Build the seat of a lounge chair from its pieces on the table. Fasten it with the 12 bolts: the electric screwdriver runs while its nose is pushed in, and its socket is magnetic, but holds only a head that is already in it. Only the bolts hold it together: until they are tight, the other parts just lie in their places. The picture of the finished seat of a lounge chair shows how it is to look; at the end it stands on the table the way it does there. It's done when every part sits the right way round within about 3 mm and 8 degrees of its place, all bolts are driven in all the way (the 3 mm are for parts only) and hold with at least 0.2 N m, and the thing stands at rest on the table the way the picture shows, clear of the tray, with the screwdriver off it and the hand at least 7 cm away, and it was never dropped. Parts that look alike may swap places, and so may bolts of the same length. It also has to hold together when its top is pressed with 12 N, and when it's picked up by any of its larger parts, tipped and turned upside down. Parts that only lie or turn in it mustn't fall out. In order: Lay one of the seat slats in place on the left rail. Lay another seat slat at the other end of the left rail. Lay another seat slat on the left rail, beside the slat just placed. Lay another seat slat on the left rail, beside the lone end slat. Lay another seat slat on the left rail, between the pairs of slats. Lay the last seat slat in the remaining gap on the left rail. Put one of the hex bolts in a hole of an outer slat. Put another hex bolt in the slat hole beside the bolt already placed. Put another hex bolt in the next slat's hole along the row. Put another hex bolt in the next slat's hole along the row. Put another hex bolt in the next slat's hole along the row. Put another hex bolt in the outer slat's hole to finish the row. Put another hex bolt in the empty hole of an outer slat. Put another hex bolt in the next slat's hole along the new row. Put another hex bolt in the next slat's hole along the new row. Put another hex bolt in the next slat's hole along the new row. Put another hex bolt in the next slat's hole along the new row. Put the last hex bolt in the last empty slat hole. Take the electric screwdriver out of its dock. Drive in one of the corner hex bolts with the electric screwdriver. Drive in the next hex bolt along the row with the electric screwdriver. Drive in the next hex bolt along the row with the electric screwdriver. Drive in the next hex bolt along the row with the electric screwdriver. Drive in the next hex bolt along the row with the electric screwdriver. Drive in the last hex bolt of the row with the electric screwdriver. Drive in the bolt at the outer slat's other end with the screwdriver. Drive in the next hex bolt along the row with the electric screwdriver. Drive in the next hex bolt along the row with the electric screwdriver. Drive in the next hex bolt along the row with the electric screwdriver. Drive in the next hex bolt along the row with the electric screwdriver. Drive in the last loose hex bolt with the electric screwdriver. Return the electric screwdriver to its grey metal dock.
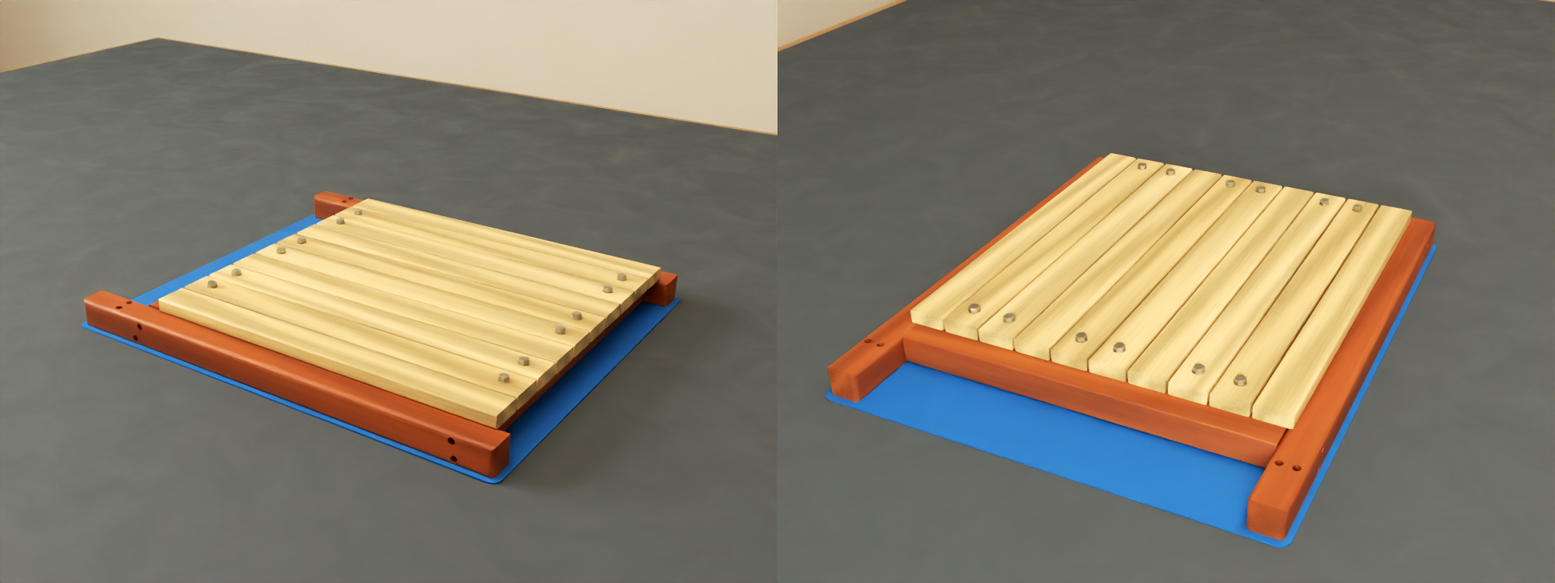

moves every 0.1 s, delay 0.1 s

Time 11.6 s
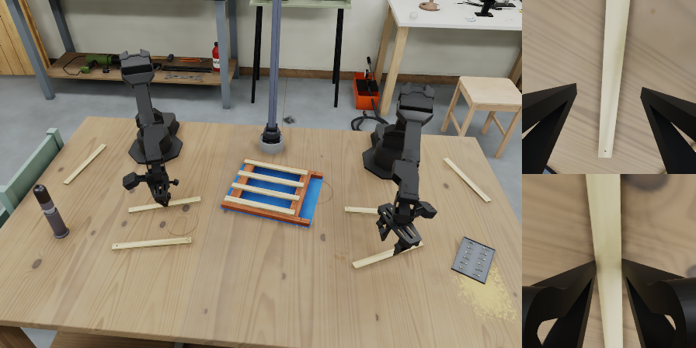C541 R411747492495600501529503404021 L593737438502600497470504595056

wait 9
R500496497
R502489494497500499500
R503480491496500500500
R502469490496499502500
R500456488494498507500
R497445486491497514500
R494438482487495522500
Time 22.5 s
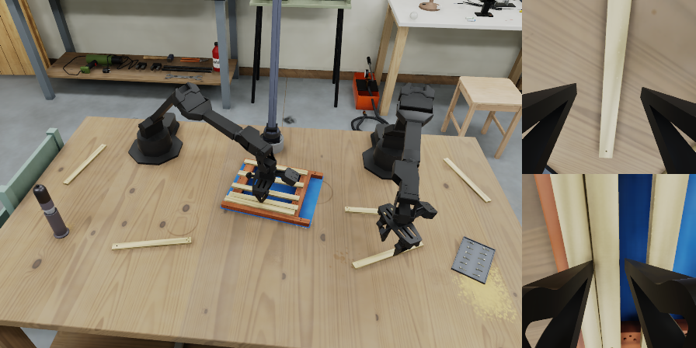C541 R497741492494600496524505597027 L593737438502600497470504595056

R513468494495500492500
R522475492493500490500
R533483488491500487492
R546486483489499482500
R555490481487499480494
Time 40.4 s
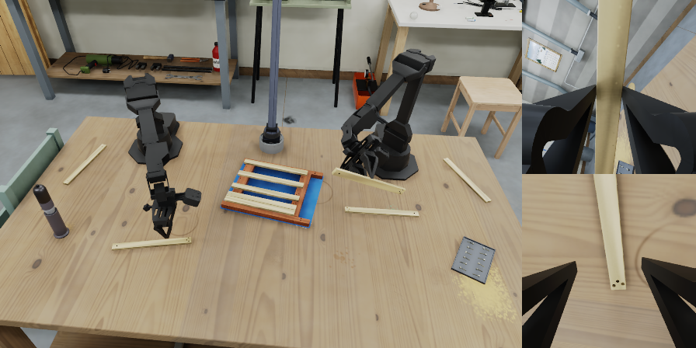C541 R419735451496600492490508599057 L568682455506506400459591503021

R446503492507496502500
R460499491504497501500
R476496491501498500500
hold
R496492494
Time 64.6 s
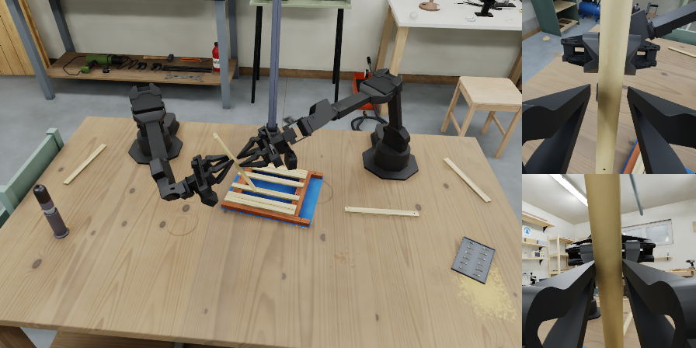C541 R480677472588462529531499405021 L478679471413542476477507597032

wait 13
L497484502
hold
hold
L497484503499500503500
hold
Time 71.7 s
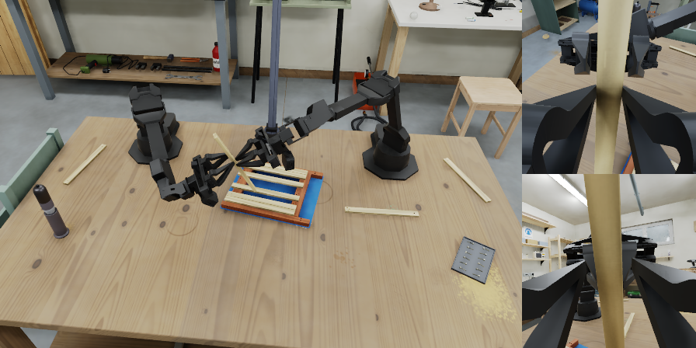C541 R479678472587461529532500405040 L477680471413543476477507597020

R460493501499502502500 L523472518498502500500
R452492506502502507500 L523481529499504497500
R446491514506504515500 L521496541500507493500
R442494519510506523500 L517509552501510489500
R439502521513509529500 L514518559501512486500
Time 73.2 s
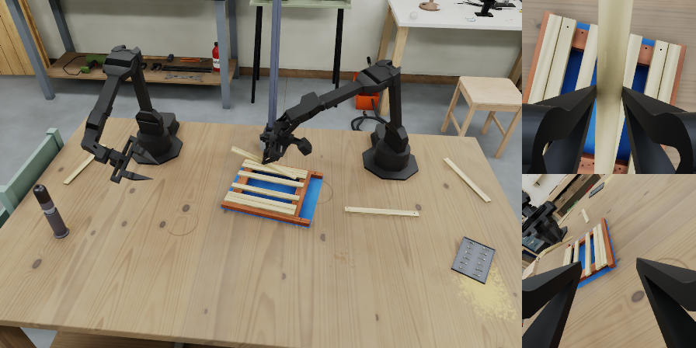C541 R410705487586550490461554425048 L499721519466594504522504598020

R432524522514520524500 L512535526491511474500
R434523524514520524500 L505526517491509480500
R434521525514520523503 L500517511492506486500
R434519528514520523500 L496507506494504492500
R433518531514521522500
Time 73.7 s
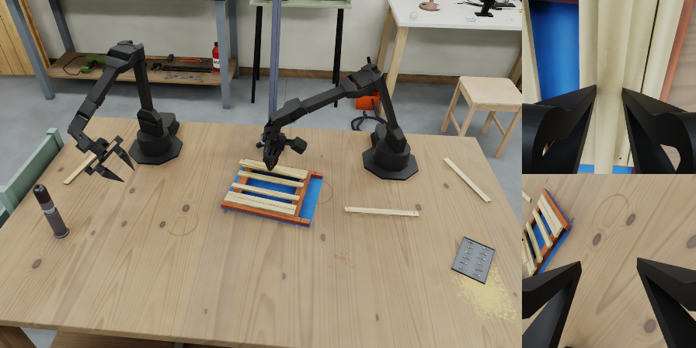C541 R384716496563576485428550453051 L503735527496600497534504594020

R433518534513521522500
R433517536513521521500
R434516537513521521500
R433514538513521521505
R434514539513521520500
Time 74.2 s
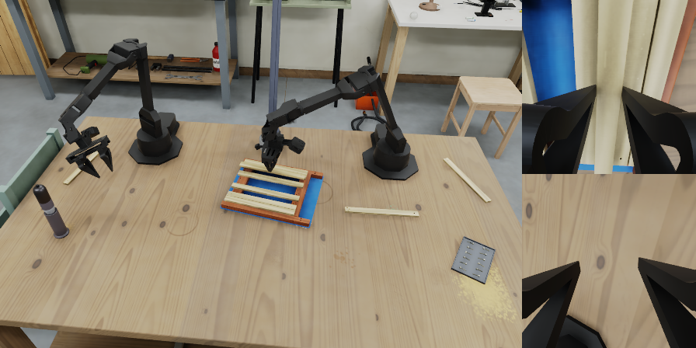C541 R359725510535593488407533485055 L503735527498600496535504594020

R435514541513521519500
R434514539512520519500
R432514536511519519500
R433513531510517518500
R436511525508514516500
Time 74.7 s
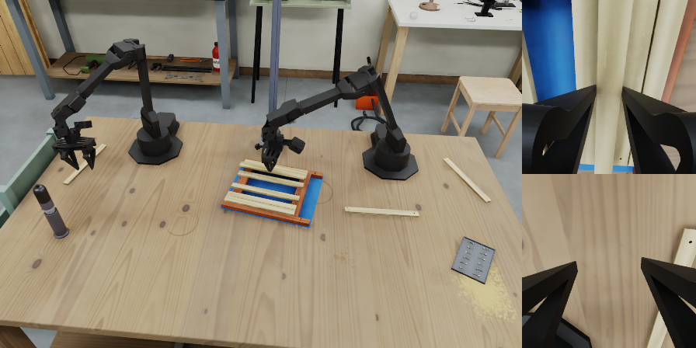C541 R334732525510600499402510516056 L503735527498600496535504594020

R446508517506510513500
R458506511503507510500
R472503504
hold
R489497499
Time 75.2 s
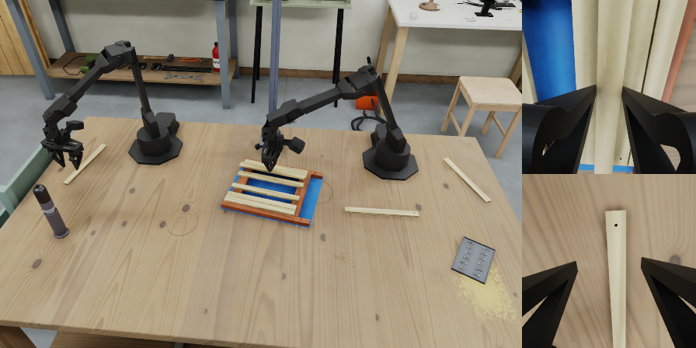C541 R320736530499600505403498525056 L503735527498600496535504594020

hold
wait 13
L496490499500500503500
L498488498500500505500
L500487497500500506500
L502489496500500507500
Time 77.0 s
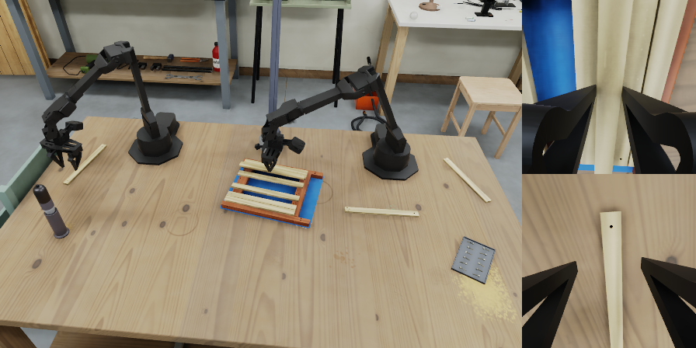C541 R320736530499600505403498525056 L503736527497600496535504594020

L503491496
L502500496501499504500
L501504498501499502500
L496500499500500501500
L494498500499500501500
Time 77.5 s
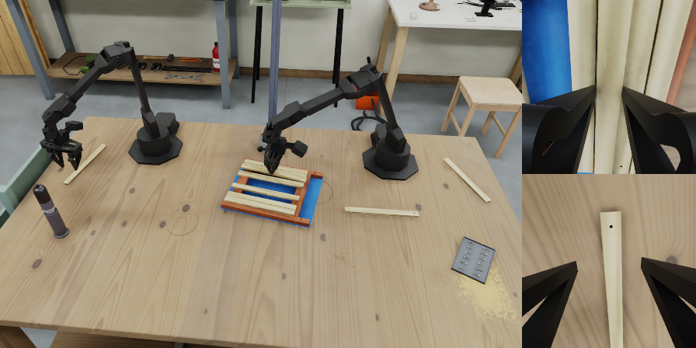C541 R320736530499600505403498525056 L505738527495600497535504594020

L493497500
L492493500499500502500
L492492501
hold
hold
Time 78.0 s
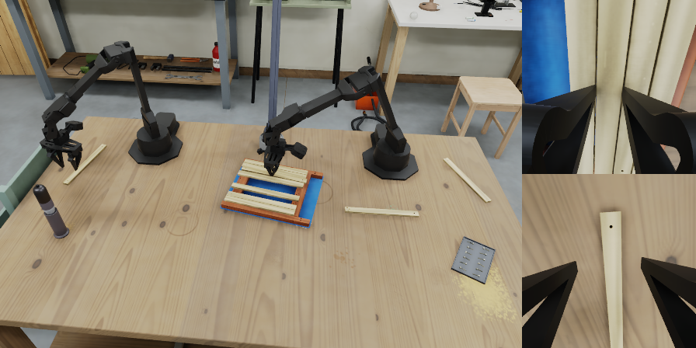C541 R320736530499600505403498525056 L505740527497600497535504594020

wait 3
L494490501
L495488500
L495487499499500503514
L495486499
L494486499499500504505
L494485500
L493482499499500505500
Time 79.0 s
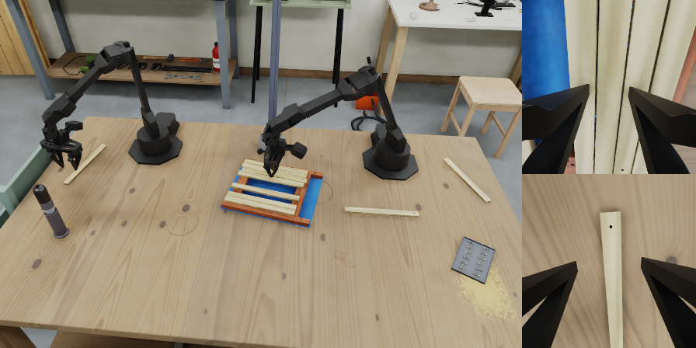C541 R320736530499600505403498525056 L505740527497600497535504594028

L493476498499500506500
L497473495
L507474492499500505500
L520479487499500503493
L534485482
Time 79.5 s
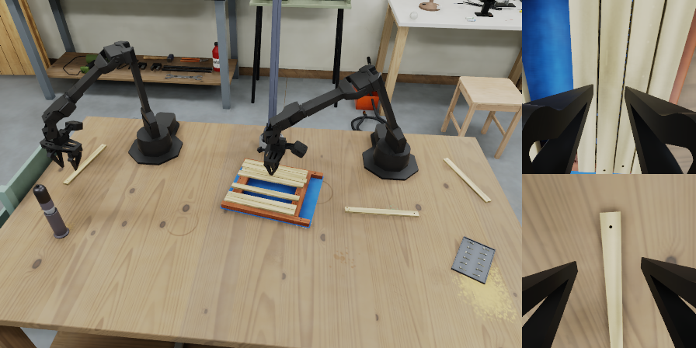C541 R320736530499600505403498525056 L506737526496600496535505593027

L541488478499500502494
L545488476
L547490475499500502493
L548491476
L546493478
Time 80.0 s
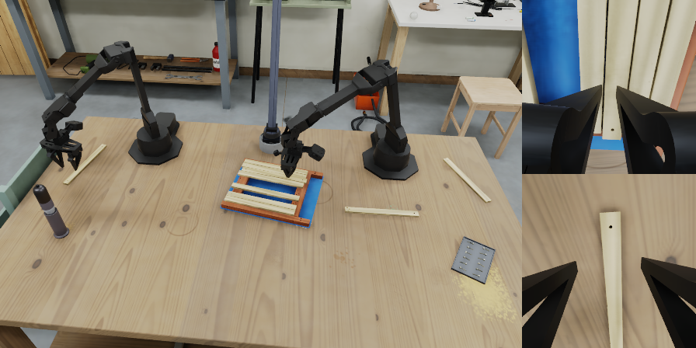C541 R320736530499600505403498525056 L523737519498600497536504593010

L541495481
L531500486499499502500
L520506492499499501500
L506508497
L494502500
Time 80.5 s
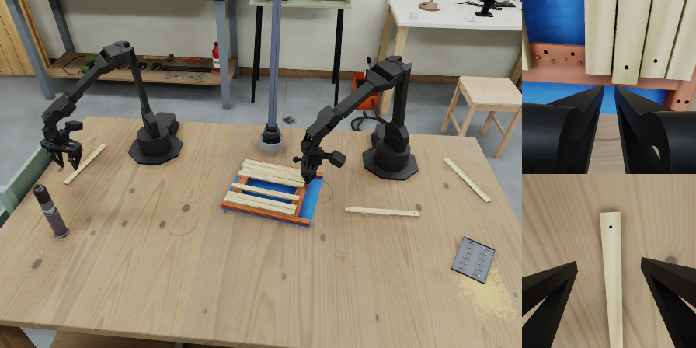C541 R319736530499600505403498525056 L538740513499600497535503594010

L487498501
L485496503499501502500
L483494503
L485494502
L487494501
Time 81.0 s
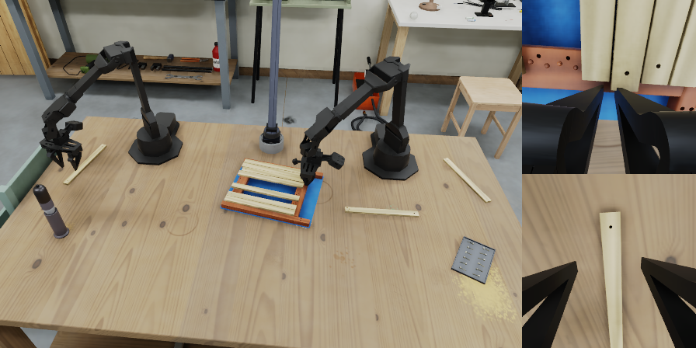C541 R319736530499600505403498525056 L535742514499600496536504593010

R495495498500501502500 L487494501
L488494502
R495495498 L488494502
L489493502
L492491502
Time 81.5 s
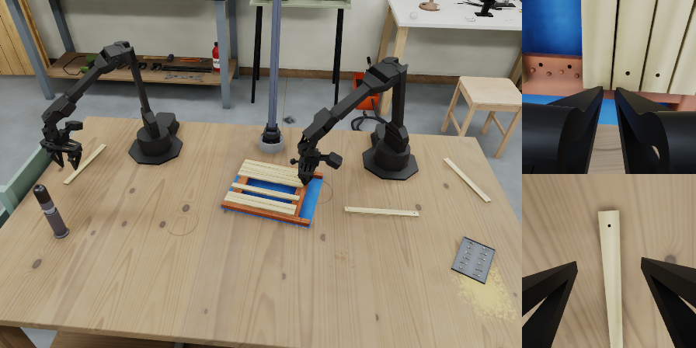C541 R319736530499600505403497525056 L534742514500600496535504594009

L495490501
L497488500
L498484499499501504522
L496477497499500505500
L495472496498500505529
L495470497
L493471497498499505515
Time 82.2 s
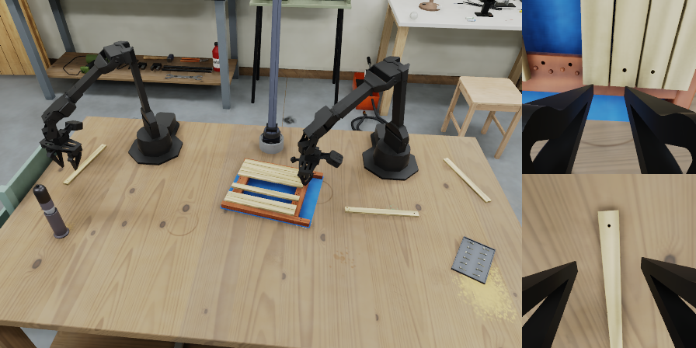C541 R319736530499600505403497525056 L535739515499600496536504593036

L493474497
hold
L493482498
hold
hold
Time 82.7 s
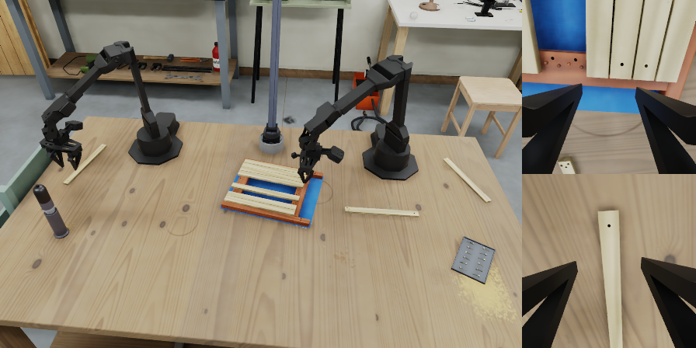C541 R319736530499600505403497525056 L535735515498600496535504594046

hold
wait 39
R496495499
R498495503
R499496509499500502496
R502499518
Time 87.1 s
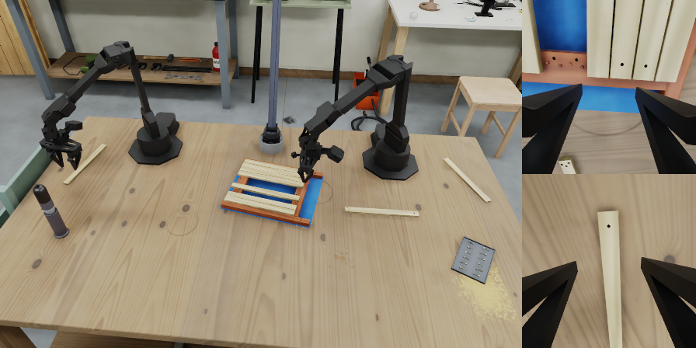C541 R319736530499600505403497525056 L535735514498600496535504594046

R503502526498500502494
R506506533
R507509536498500502495
R509510535
R508511530499500501492
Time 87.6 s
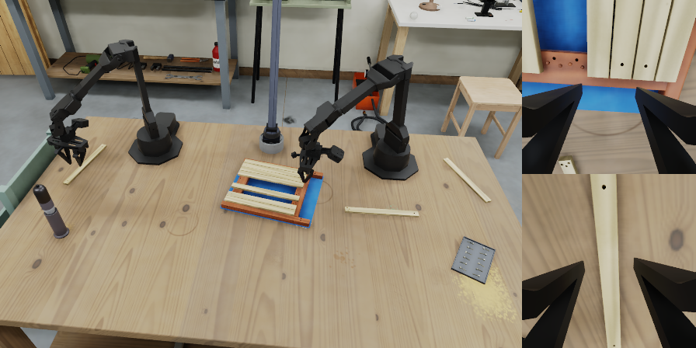C541 R322740541499600505403498524042 L535735514498600496535504594046

R507512522
R505512515499500500500
R502509508
R500507504
hold
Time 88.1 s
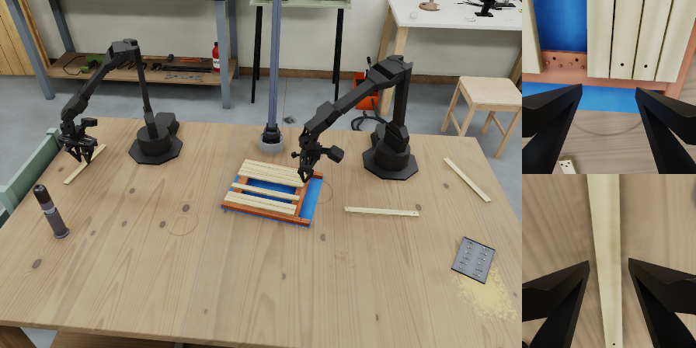C541 R325746549500600504403498524034 L535735514498600496535504594046

hold
hold
R498500501500500500479
hold
R498499501
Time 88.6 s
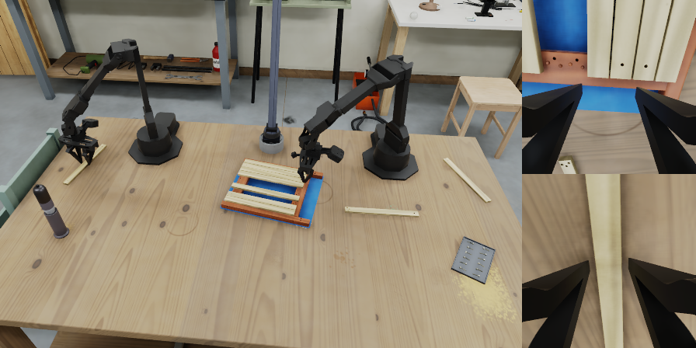C541 R325747549500600505403499524028 L535735514498600496535504594046

hold
hold
hold
hold
R498498500500501501490
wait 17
L494488498
hold
hold
hold
hold
hold
hold
hold
hold
hold
hold
hold
hold
hold
hold
hold
hold
L495488498
R496493499499500502500 L501488496
R494487497499500503500 L509488494499500503500
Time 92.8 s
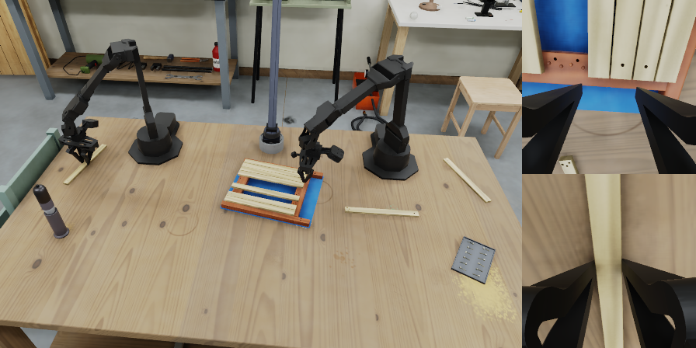C541 R325747549500600505403499524021 L534734514498600496535505594046

R493478493498499502500 L522487487499499502500
R493468487497499500500 L534487478499498501500
R497459477495497496500 L545487470499496501500
R504453466493495491500 L553487464498495501503
R516453456490492485500 L558489463498495501500
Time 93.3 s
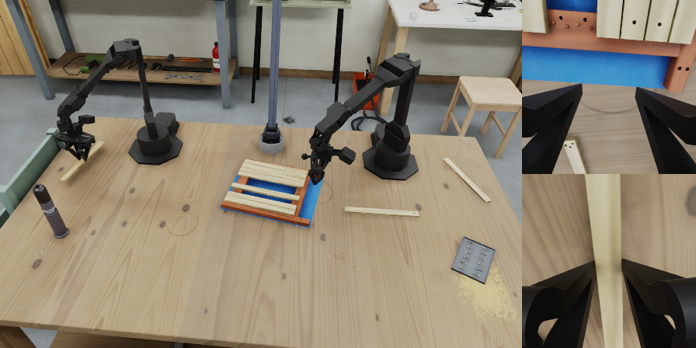C541 R326738545506600502403506523021 L548733507499600496533504594047

R527456449488490480500 L561490463498495501500
R537459445485488477500 L562492465498495501500
R542462443483487476500 L564493467499495501500
R546464444481485476500 L565494471499495501500
R548464445480485477500 L567495474499494500507
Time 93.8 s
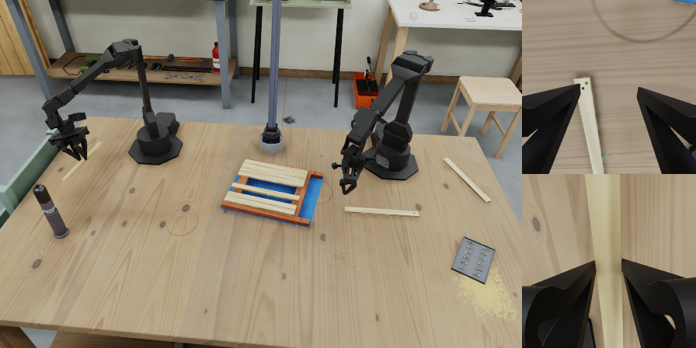C541 R340724525538592488408538504021 L573732494501600496528504596049

R550464448479485477500 L568497477499494500500
R552463451477485477500 L570500480499494500500
R555464454476485477500 L570503482499494500500
R558464456475486477500 L569505484500493500500
R561464458474488476500 L564506482499494500500
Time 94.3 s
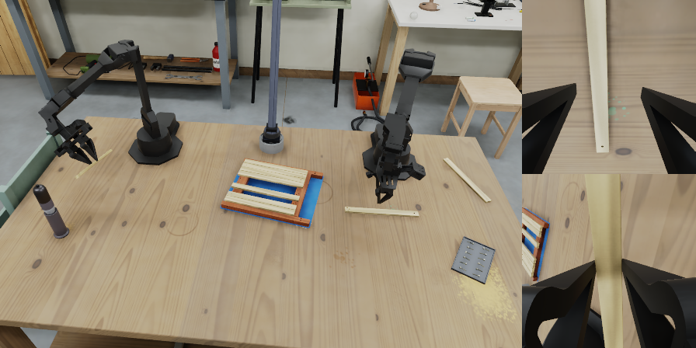C541 R361712507568570476426562472021 L601734487502600497522502598056

R563464461473490475500 L558505480498494500500
R565464464473492474500 L545506481
R566464466473495472500 L532506485
R567467469474500469500 L519503488
R566471473477504466500 L509499490498499500500
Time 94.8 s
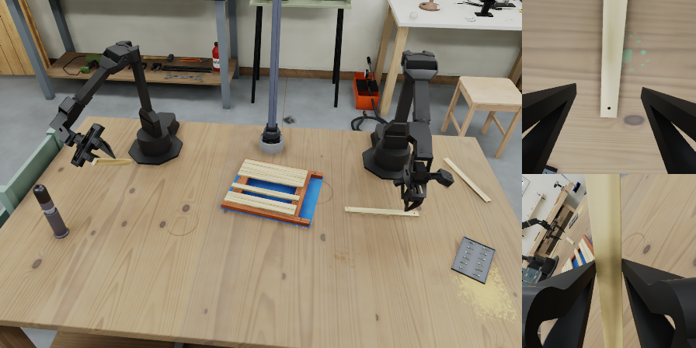C541 R386699494589530465454568442021 L618737482503600498517502599056

R561482481484509462500
R555494489492512460500
R543510498502514461500
R530522505510513465500
R518526508513510472500
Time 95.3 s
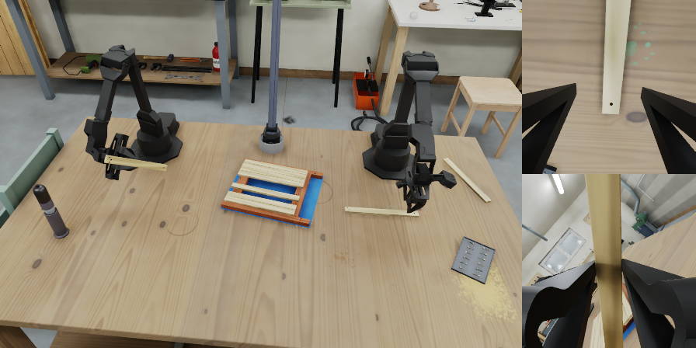C541 R407699490586482451483579441021 L619737482503600498517502599056

R509522508511507480500
R505514506507504488500
R502506504
hold
hold
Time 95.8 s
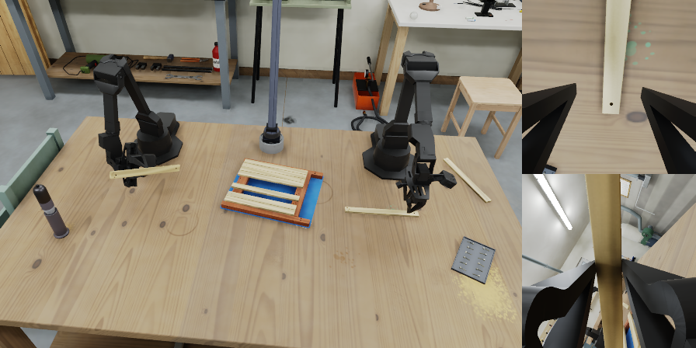C541 R409706492578474444494587451021 L619737481503600498517502599056

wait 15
R503494501498498500500
R507489501496496502500
R516482503493489505500
R529475505491480509500
R542474510490470513500
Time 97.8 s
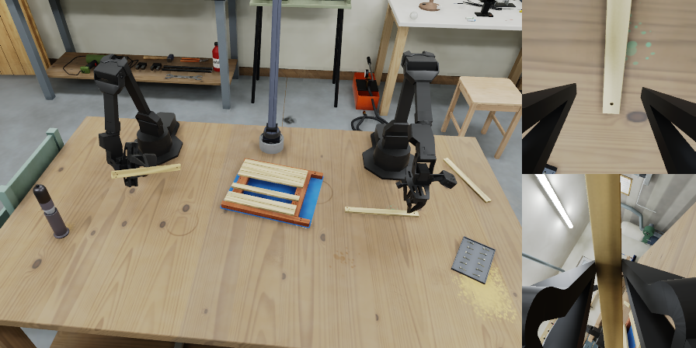C541 R412704493582474449495586449021 L619737481503600497517502599056

R555476516491460516500
R561483521494453519500
R562494525498449522500
R557504526500449525500
R551512526500450528500
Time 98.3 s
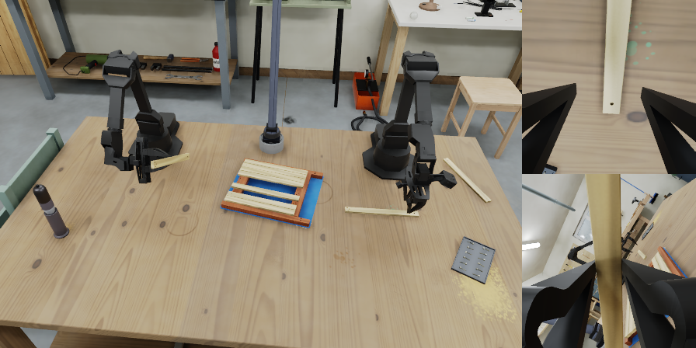C541 R433699500600493503507584446021 L619737481503600497517502599056

R544519523500454531500
R539523519498457534500
R534526513495462536500
R532529505491466538500
R532530499486470539500
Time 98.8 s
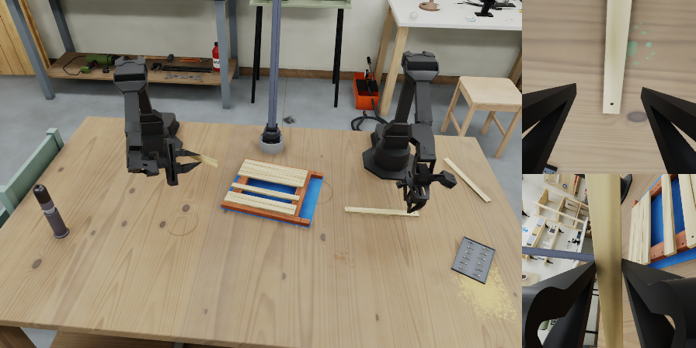C541 R449709508574533559500587451021 L619737481503600497517502599056

R535530493482475539500
R539528488477479537500
R544525483473483534500
R548523480468486530500
R554520478464489526500
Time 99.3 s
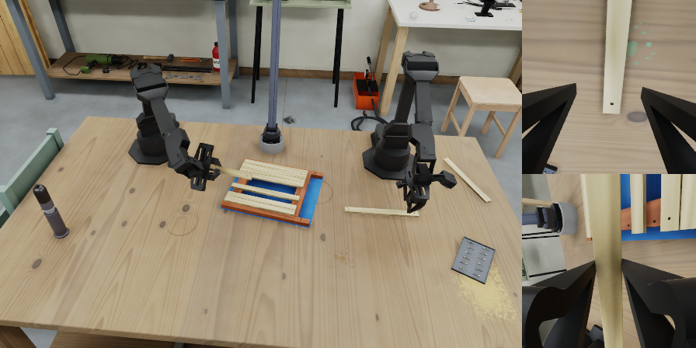C541 R463722506524576561476565428021 L619737481503600497517502599056

R559517478462492521500
R565513480461494515500
R565510482462496509500
R562508486465496504500
R553506490471497501500
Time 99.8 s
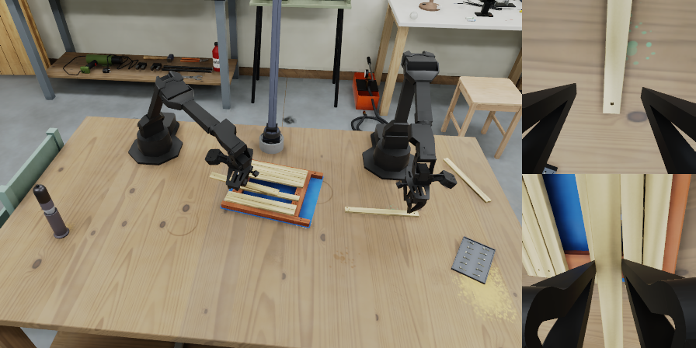C541 R485732499496598519472517406021 L619737481503600497517502599056

R540504492479497499500
R527501494486498498500
R516496494
hold
hold
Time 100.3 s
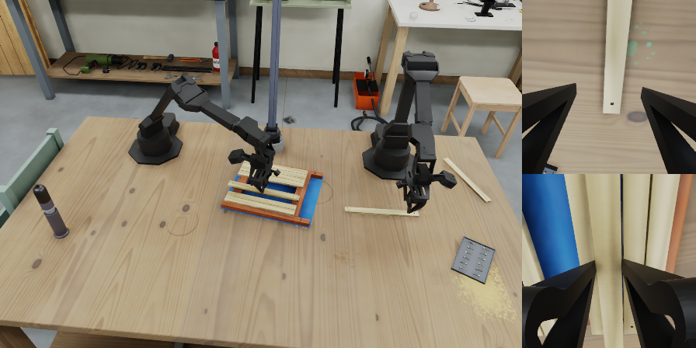C541 R497737498494600497475495403021 L619737481503600497517502599056

hold
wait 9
R506491498
R506492498499500498500
R507494498499500499500
R508496499500501500500
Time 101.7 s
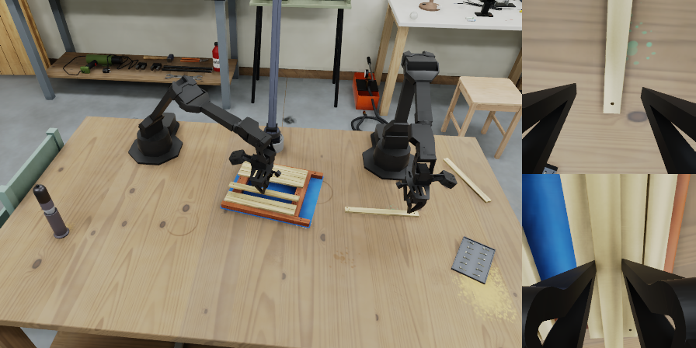C541 R497737497494600496475495403021 L619737481503600497517502599056

R509498499
R509499499
R508495498498500498500 L500496495
R505489497498500496500
R503486496
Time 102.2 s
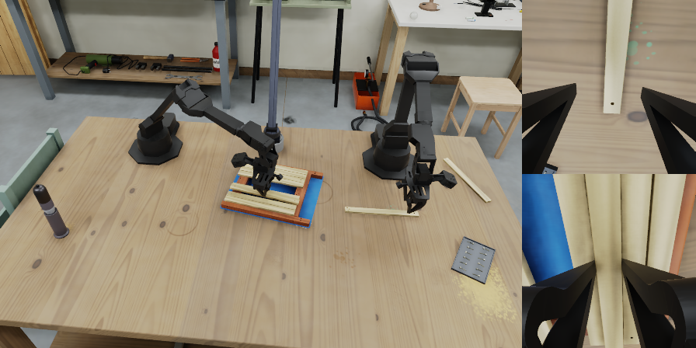C541 R498740497492600497474495403021 L619737481503600497517502599056

hold
R501485496498500496500
hold
hold
R502481495
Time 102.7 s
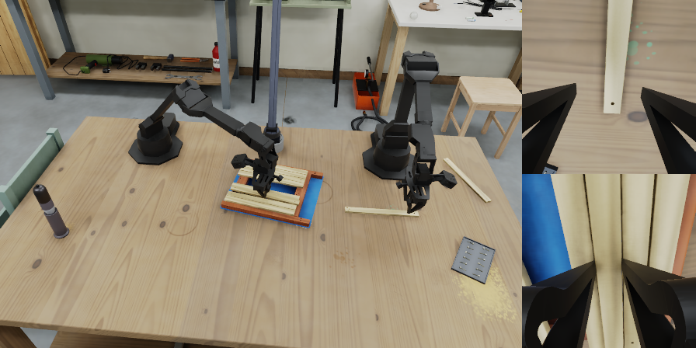C541 R498741497493600497474496403021 L619737481503600497517502599056

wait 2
R503481496
R504483497
R504485497498500497515
hold
R504484497498500497505
R505481497498500496500
R506477496
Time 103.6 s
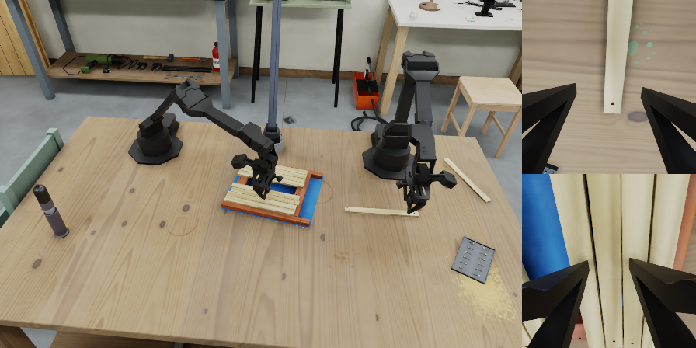C541 R498741497493600497474496403028 L619737481503600497517502599056

R506472496497500495500
R506469496
R505468496
R506468496
R506470496
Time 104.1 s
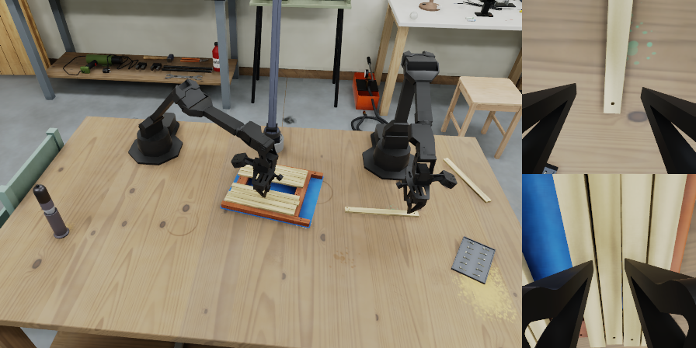C541 R498739497493600498474496403028 L619737481503600497517502599056

hold
hold
hold
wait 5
R501476495 L497493495
R494477493497501496500 L491488495497500500500
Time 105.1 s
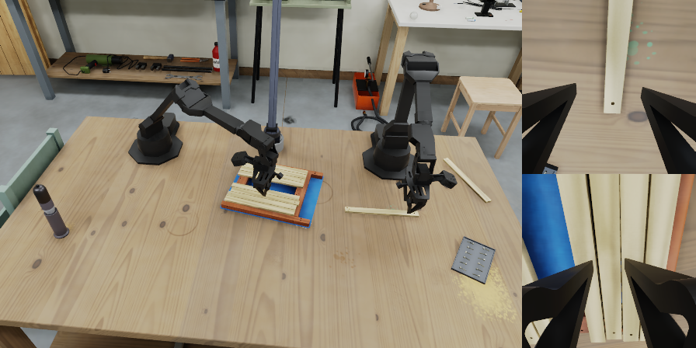C541 R498738497493600497474496403028 L619737481503600497516502599056

R482476490498502496500 L478483495496502501500
R468474485498504497500 L463479494495504501500
R455471480498506497500 L448479493496505501500
R444467475497508496500 L437482493497505501496
R438466474497510496500 L430485492498506502500
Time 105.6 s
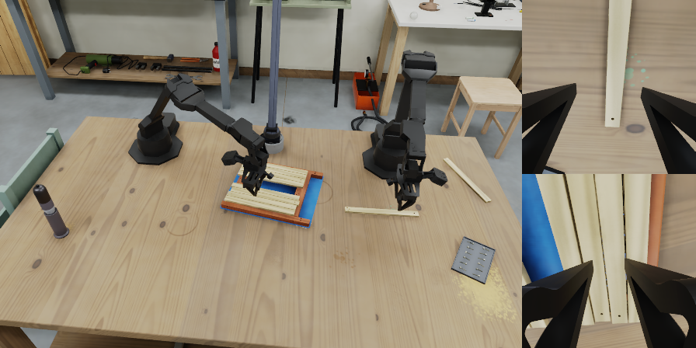C541 R486735493493600498470496405028 L606733481503600496519503598052

R436465474497510496500 L426489493498506502500
R435465477497511497500 L425491495498506502500
R436466480497511497500 L424492499498506502500
R435467484497511497500 L424492503498506502500
R433468485497511498500 L424493506498505502494
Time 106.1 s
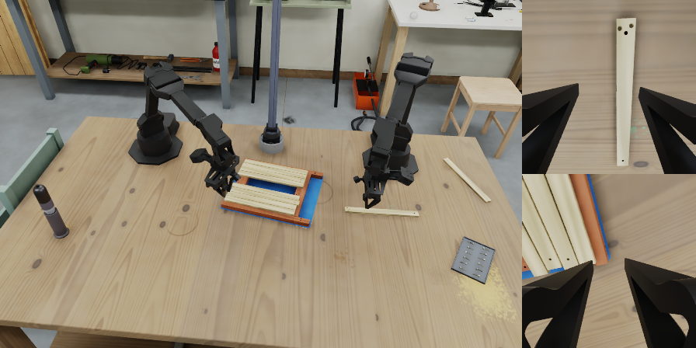C541 R460727485493600499456496410028 L578732481501600496526503596052

R431470488497511498500 L423494509498505502500
R430472490497512498500 L423496512498505502500
R430473492497512498500 L423498515499505502500
R429474493497513499500 L424499517499505503500
R429475495497513499500 L427500518
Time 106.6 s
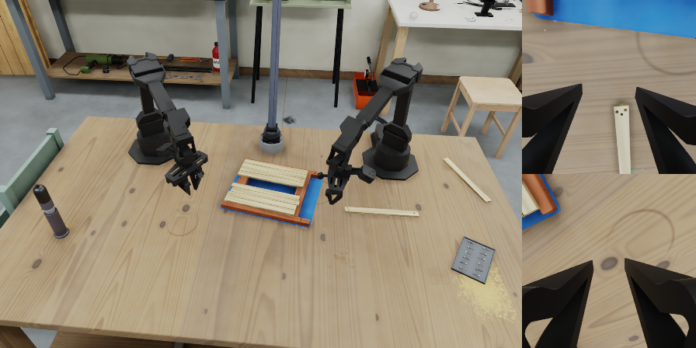C541 R433720481493600499442496419028 L549733486500600496532504595046

R428477496497513499500 L432501517499503503500
R432478497497513499500 L443500513
R438479496497513499500 L456499509499502503500
R451482495497511499500 L471496504
R466487492498507500500
